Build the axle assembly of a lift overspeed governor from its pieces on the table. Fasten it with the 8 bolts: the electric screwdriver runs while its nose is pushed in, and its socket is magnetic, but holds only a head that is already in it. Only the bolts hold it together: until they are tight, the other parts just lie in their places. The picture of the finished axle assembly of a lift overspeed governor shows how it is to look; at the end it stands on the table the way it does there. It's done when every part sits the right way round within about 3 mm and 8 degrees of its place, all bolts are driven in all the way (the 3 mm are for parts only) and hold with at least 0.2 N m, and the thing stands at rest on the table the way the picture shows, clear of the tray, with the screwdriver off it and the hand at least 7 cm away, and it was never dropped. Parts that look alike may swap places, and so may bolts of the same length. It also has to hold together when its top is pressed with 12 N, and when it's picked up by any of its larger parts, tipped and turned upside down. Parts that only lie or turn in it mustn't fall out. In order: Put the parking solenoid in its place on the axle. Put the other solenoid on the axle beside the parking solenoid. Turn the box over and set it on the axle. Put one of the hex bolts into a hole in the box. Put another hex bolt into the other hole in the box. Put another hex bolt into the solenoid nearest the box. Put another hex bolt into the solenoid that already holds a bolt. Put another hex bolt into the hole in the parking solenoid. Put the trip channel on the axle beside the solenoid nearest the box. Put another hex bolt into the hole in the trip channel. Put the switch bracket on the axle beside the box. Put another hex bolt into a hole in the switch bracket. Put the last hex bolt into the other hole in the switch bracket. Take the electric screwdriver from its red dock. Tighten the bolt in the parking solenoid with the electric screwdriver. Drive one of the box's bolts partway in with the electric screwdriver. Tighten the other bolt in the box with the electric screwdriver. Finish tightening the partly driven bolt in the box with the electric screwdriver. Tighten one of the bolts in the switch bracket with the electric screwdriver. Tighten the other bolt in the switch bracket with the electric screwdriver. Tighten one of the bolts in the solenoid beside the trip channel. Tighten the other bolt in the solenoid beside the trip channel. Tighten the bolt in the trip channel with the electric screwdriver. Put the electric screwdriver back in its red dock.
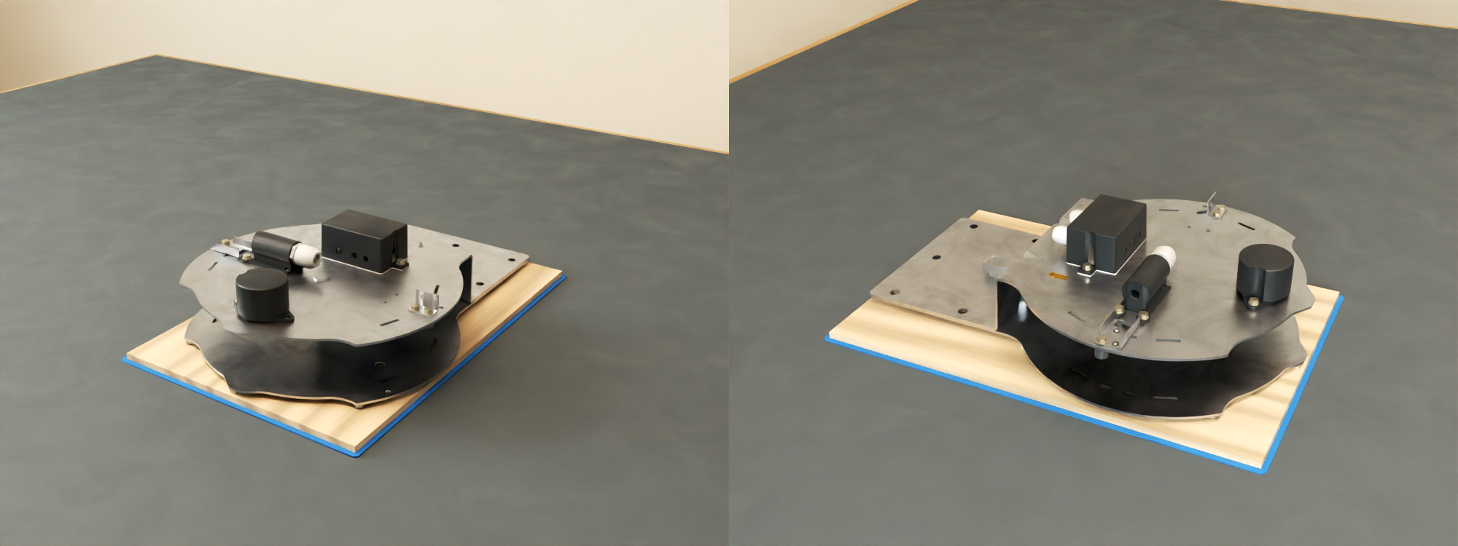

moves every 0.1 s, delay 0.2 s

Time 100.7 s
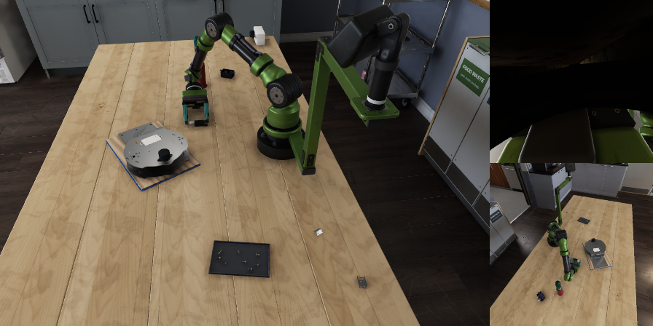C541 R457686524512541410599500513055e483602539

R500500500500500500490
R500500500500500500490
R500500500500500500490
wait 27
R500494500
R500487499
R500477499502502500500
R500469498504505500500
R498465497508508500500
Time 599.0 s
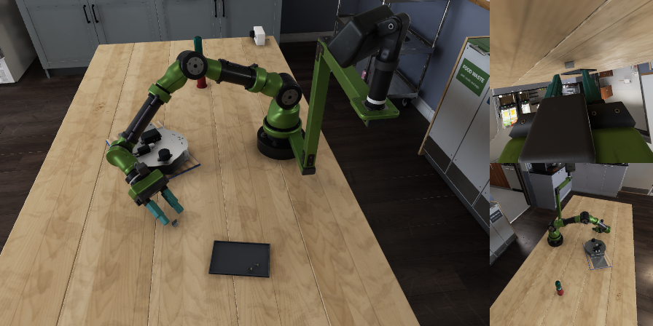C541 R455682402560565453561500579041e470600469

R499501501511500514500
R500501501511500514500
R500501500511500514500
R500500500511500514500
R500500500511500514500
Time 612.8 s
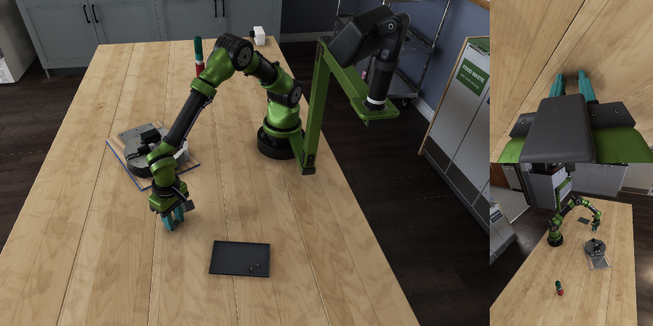C541 R454689403500600501558499582029e497585448

hold
hold
hold
hold
hold
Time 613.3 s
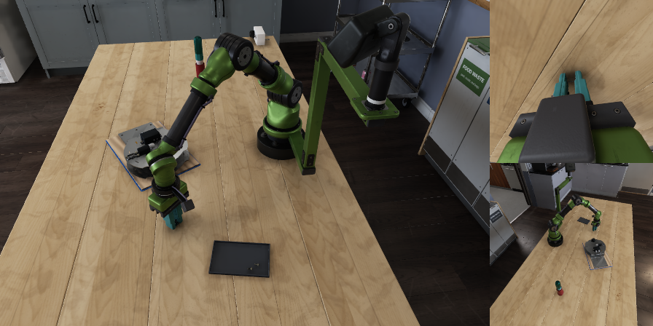C541 R454689403500600501558500582016e497585448

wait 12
R500496500
R500490500
R500482501
R500475505
R500470511500501500500
R498465517500502500500
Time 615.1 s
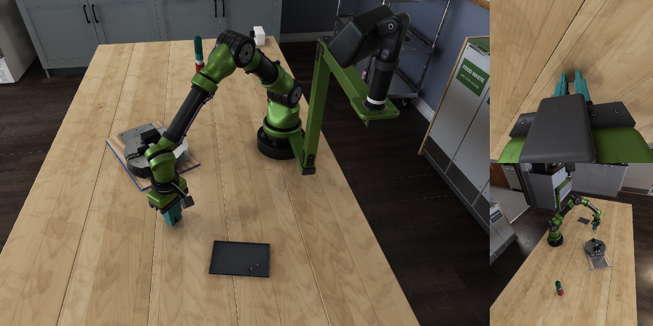C541 R454683404500600501558500582016e499581450

R497464524500503500500
R498466531501504500500
R499469534501504499500
R498472535500504499500
R497478538500505500500
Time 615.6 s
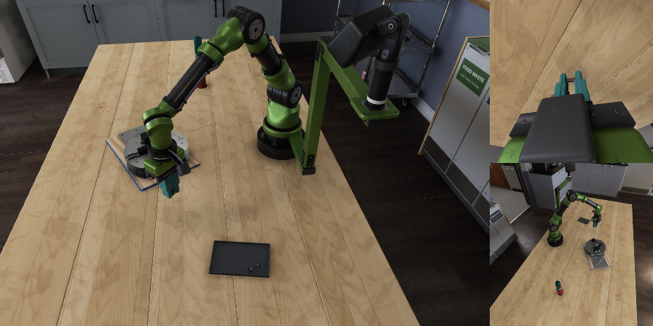C541 R453663418500600501563500578016e506570463

R497485543501505500500
R498492544501505500500
R499498544500505500500
R499501545500505500500
R499503546500505500500
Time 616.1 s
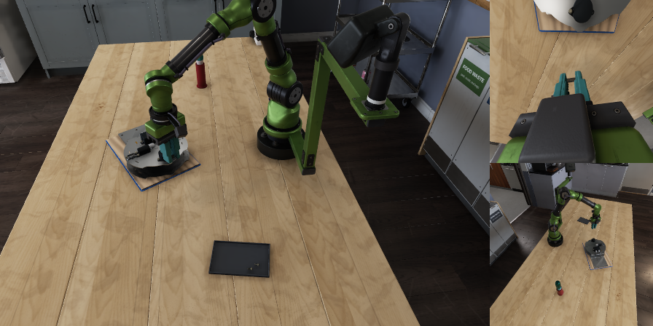C541 R452656439499600501569500572016e513563475

R498505547500505500500
R496507546501505500500
R496510545501505500500
R495512544500505500500
R496513540500505500500
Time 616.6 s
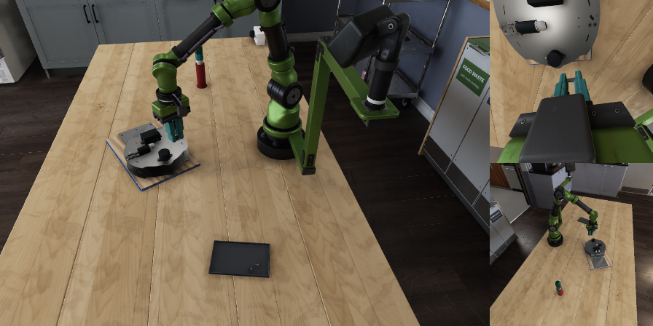C541 R450659464499600501576500566016e515561483

R498515533501504500500
R499516525501503500500
R499515517500502500500
R499515510
R499514504
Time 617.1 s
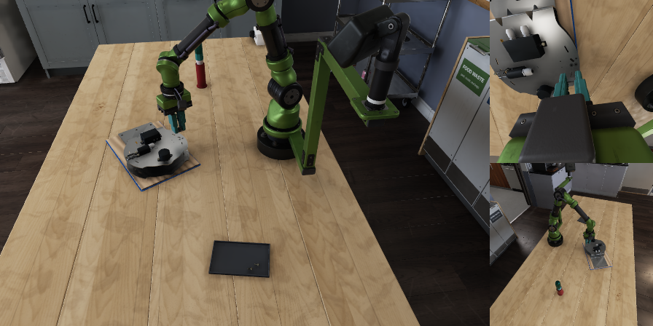C541 R449667482500600501580500560016e511562485

R500510501
hold
hold
hold
hold
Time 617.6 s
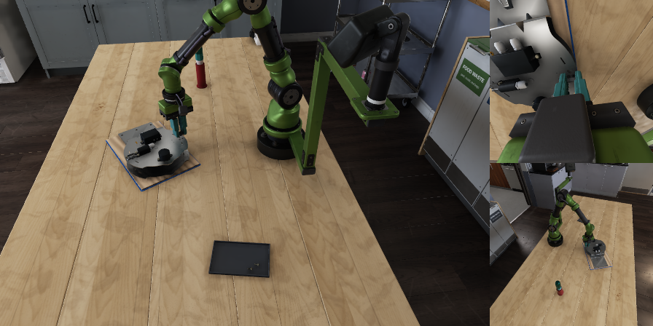C541 R449672484500600501581500559016e508563484

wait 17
R499502500
R499507501
R499509501
R500507500
R500504500
R500504500
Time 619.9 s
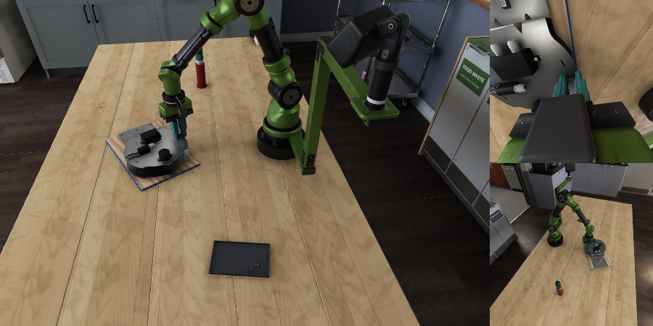C541 R448675484500600501580500559016e506564483

R500503500
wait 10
R500501500
R500500500
hold
R500500500500500500514
R500500500500500500509
hold
hold
hold
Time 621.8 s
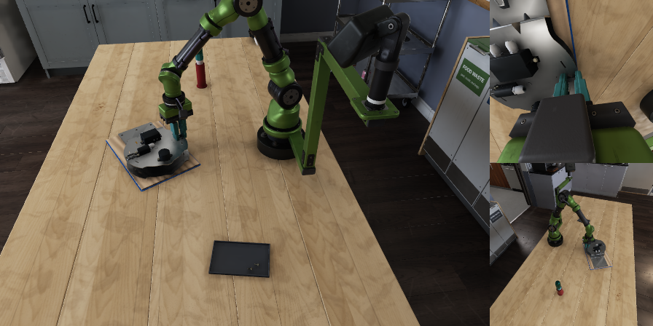C541 R448675484500600501581500559029e505564483

hold
hold
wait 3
R500498500
R500492500
R500487500
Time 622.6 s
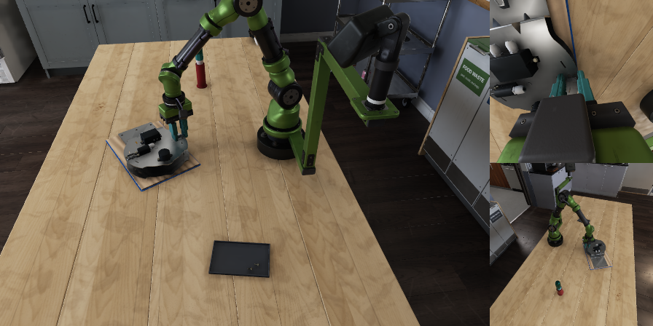C541 R448675484500600501581500559025e505564483

R500486500
R500489500
hold
R500499500
R500500500
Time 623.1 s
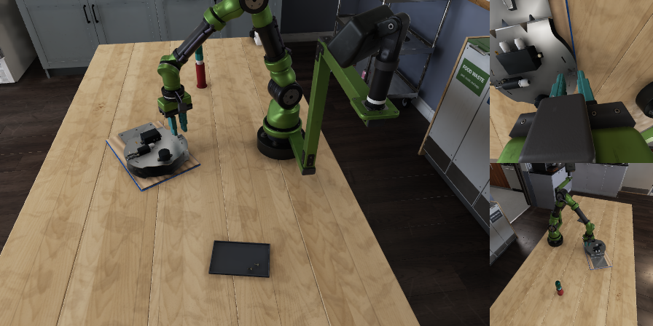C541 R448669484500600501581500559025e509563485

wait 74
R500500499
R503500494
R507500487499499499500
R512499478498497499500
R516498469498496499488
R520499463498495498500
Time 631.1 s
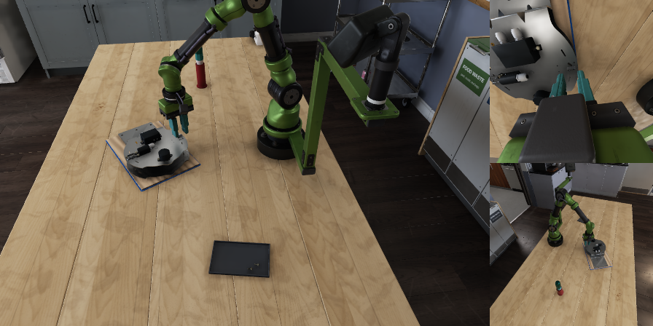C541 R451669479501600499579500561025e511562484

R521501459497494497500
R520501458497495497500
R519501459497495498500
R521501459497494498500
R523501457497494497500
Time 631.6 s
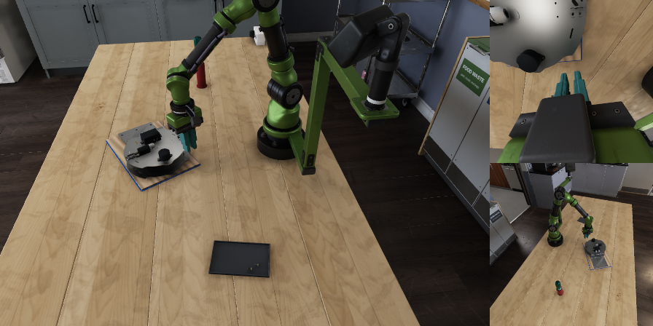C541 R464669455505600495572500569013e515561481

R523501457497495497500
R522501458498495497500
R521504457498494497500
R520506457497494497500
R520506457497495498500
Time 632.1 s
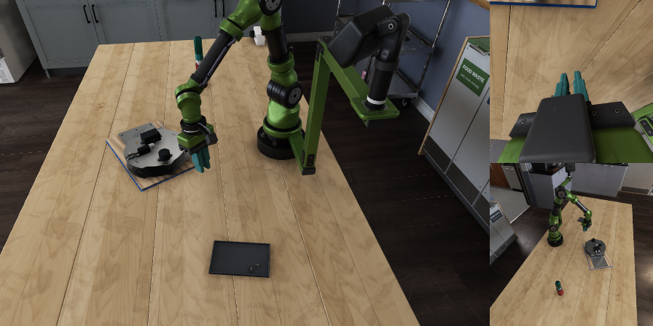C541 R476671431511599492564499577013e515563475

R521505456497495498500
R522505456497494497500
R521506457498494497500
R520507457498495497500
R521507457498495497500
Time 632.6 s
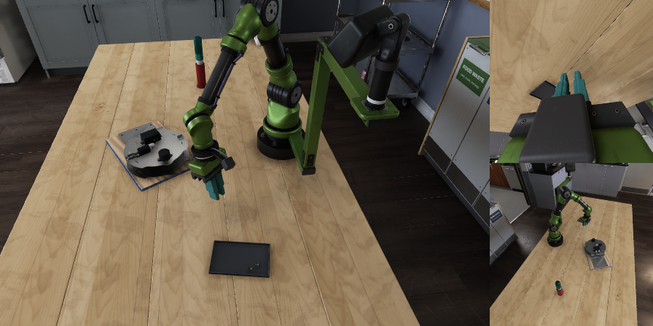C541 R488674407517598489555499583013e512567464

R522507457497495497500
R522506458497495497500
R521507460498495497500
R519509462498495498500
R517508466498495498500
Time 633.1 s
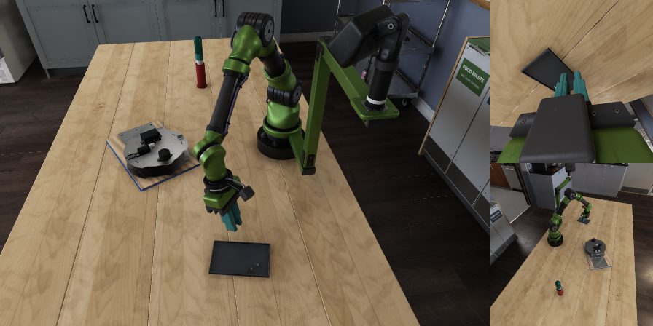C541 R500678384524596488547499588013e509576450

R515506472498496498500
R510505480499498498500
R506504487499499499500
R502503493499499500500
R500501497
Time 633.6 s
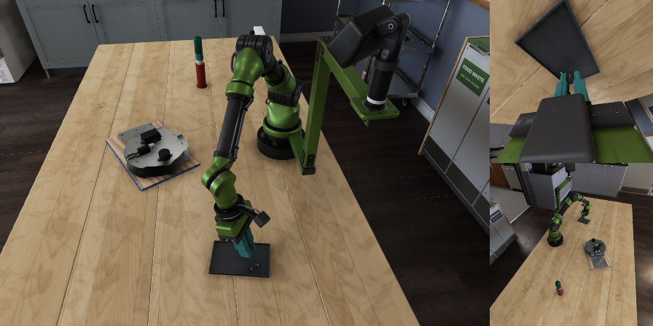C541 R506681372528595487542500591013e509583441

hold
hold
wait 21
R501500500
R504502498e496502500
R508504495
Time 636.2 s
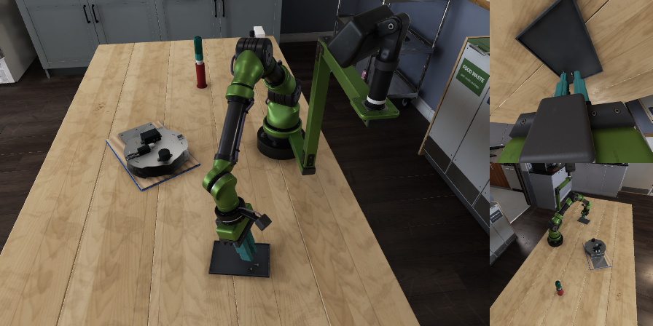C541 R506681372527595487542500591013e509583441

R512507493500501500500e498505496
R515508493
R512506495500501500500
R509504496e499503498
R504503498
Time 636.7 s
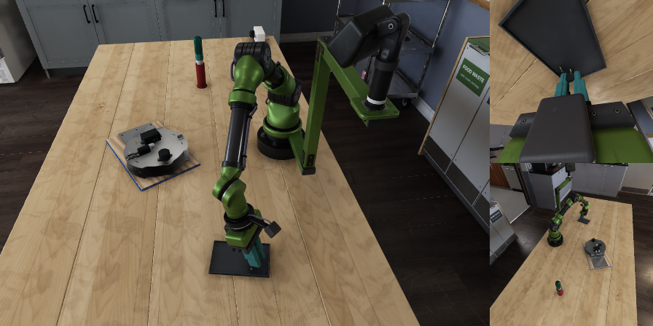C541 R513685368527595487543500590013e509586439

hold
hold
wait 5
R500502500
R500504500
R500505501
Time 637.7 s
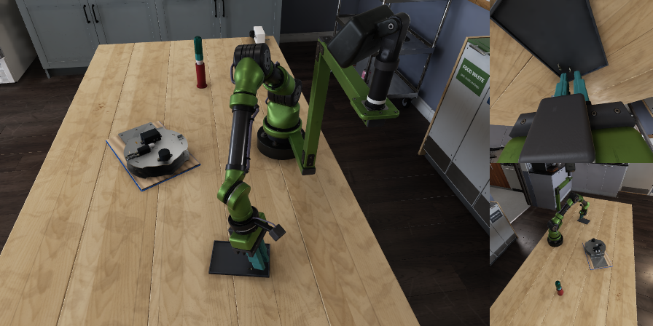C541 R513686368527595487543500590013e508586439

R500505501
R500504500
R500503500
R500502500
R500500500
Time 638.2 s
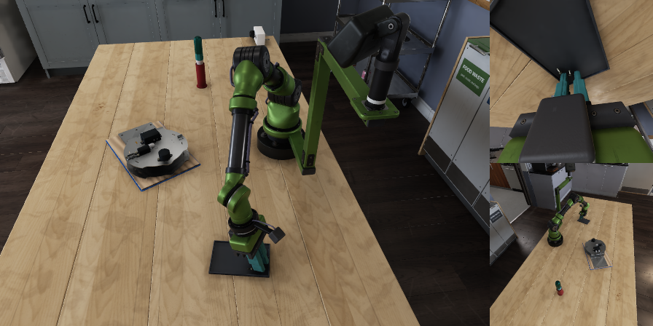C541 R513688368527595487543500590013e507587438

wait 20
R500500500500500500487
hold
hold
hold
hold
hold
hold
hold
hold
hold
hold
hold
hold
hold
R500498500
R499491501
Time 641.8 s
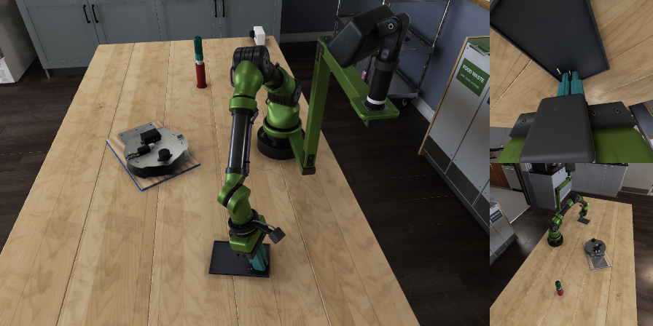C541 R513688368527595487543500590006e507587438

R498486502
R497485506e497491510
R494486511500501500500
R489489517500502500500
R484491524500502500500
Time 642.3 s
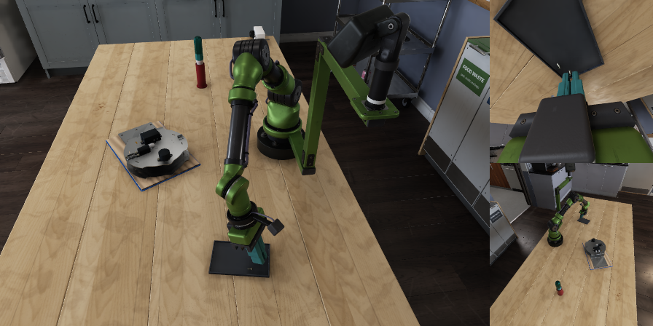C541 R511681371527595486544500590006e507583442

R478491532501503500500
R475490537501503500500
R474489539500503500500
R473488539500504500500
R473490539501504499500
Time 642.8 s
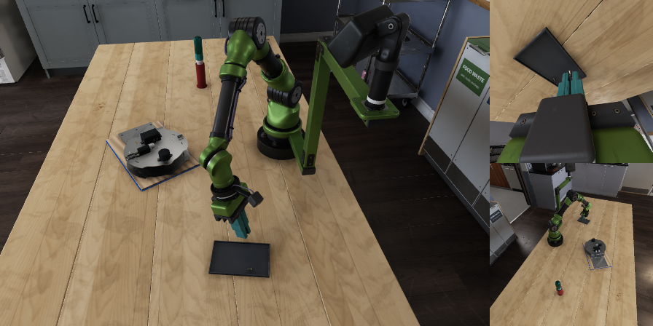C541 R499676389526595485549501587006e505574456

R473492540501503499500
R473492539500503500500
R474492538500504500500
R476492538501504500500
R477493539501503500500
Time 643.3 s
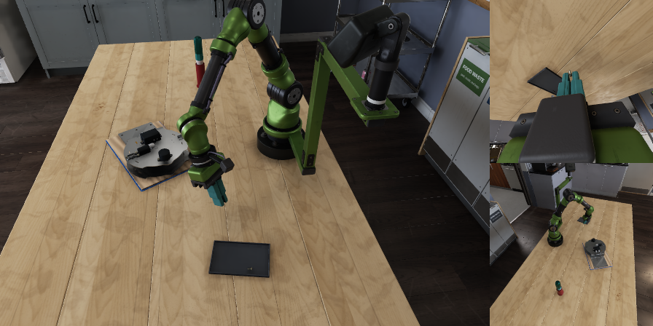C541 R483670412526595483556500583006e505568470

R476494539501503500500
R475495540500504500500
R474497541500504500500
R473498541500503500500
R473498541501503500500
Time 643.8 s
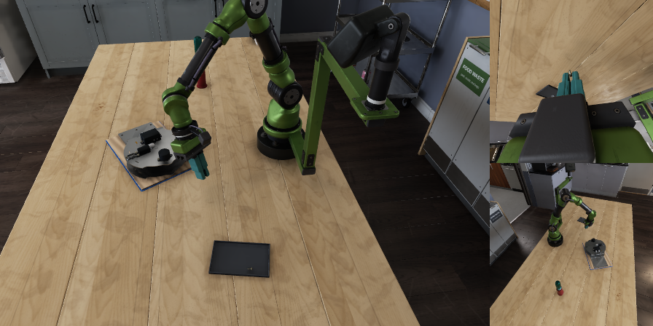C541 R471667432524595481561500579006e506565479

R473498541501504500500
R475498541500504500500
R476498541500503500500
R474500541501503500500
R475502539501503500500
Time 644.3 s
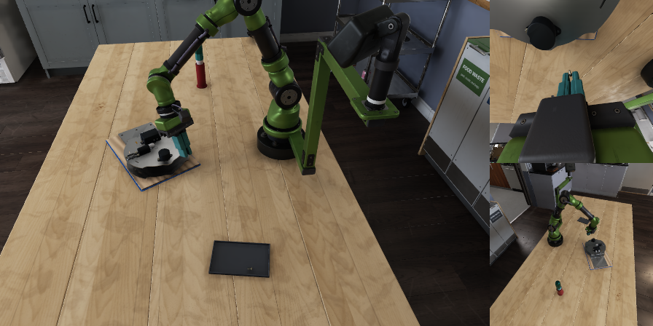C541 R455666457523595480566500575006e502565486

R481502532500503500500
R487503524
R491506516500501501500
R495507509
R499505504501501500500
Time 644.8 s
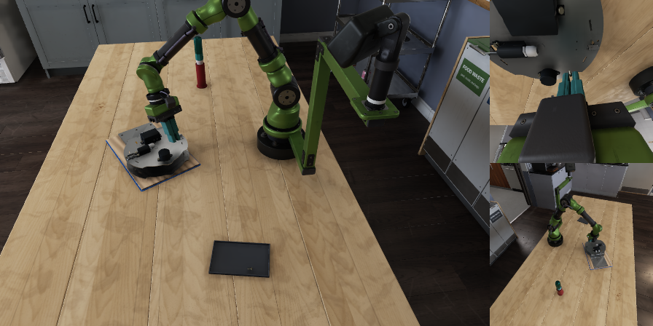C541 R447668471522595479569500572006e497568490

R500501501
hold
hold
hold
hold
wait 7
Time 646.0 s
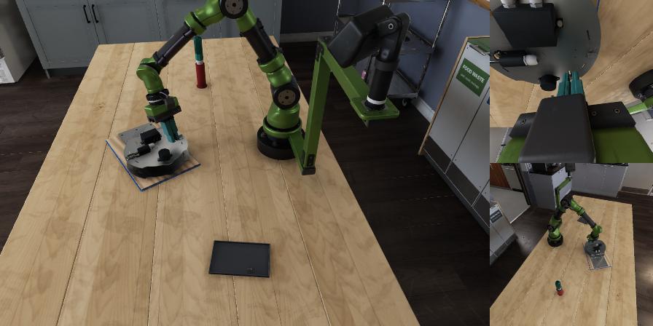C541 R446669472522595479570499572006e496568490

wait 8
R500501500
R500505499
R500510498
R500511498
R500510499
R500507500
R500505500499500500514
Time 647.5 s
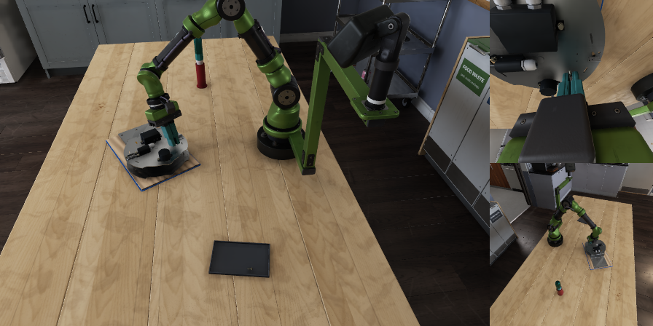C541 R446674471522595479570499572006e494570490

R500502500499500500505
R500501500500500500500
hold
hold
hold
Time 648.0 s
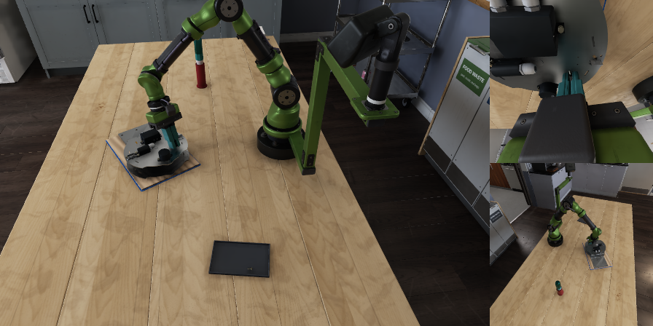C541 R446675471522595479570500572011e493570490

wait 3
R499500500502500502500
R499500500504500504500
R499499501506500506500
R499498501508499508500
R498498502510500510500
R498499502511500512500
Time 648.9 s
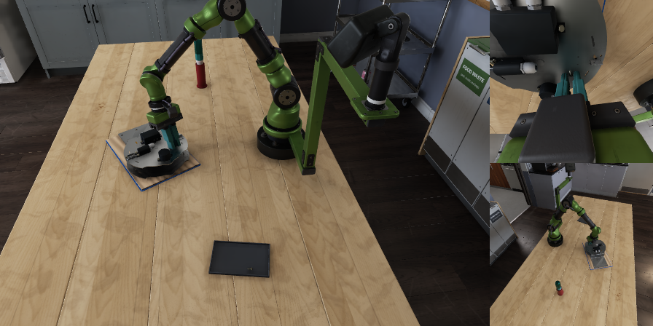C541 R446674471514598487569500572011e497568488

R499499501512500513500
R499498502513500513500
R498498502513500513500
R498499501512500512500
R499499501512500512500
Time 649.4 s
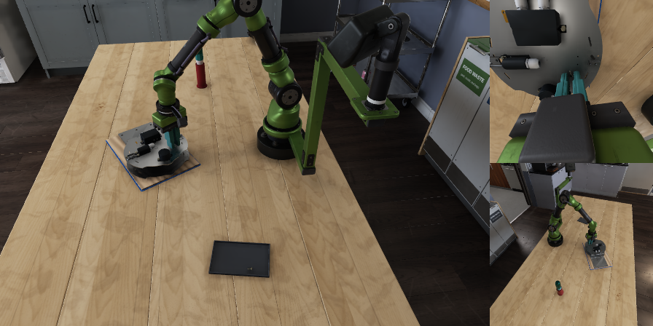C541 R445674472492599508569500572011e506564482

R499499501512500513500
R499499501512500513500
R499499501513501513500
R499499501513501513500
R499499501512500512500
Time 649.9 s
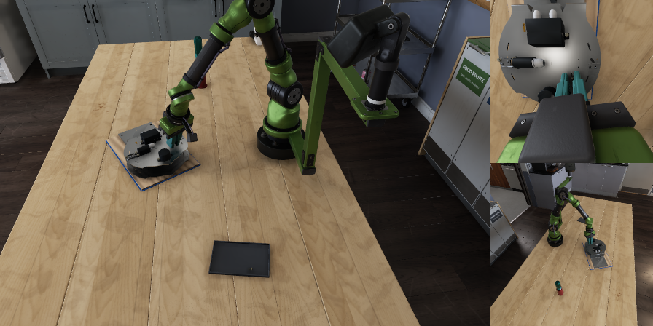C541 R444673473466589532569500572011e512564473

R499499501512500512500
R499499501512500512500
R499499501510500511500
R500499501508501509500
R500499500506501507500
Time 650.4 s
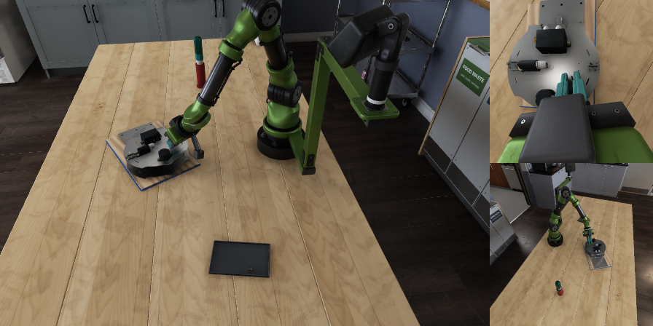C541 R444673473450572548569499573011e514568461

R500500500505500505500
hold
R500500500
hold
hold
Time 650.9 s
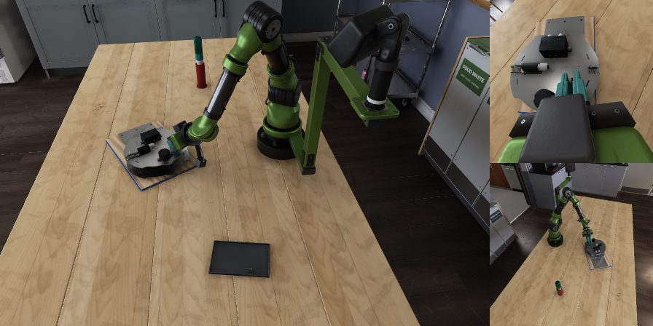C541 R444672473443562554569500572011e514570456

Re507503492
hold
hold
hold
hold
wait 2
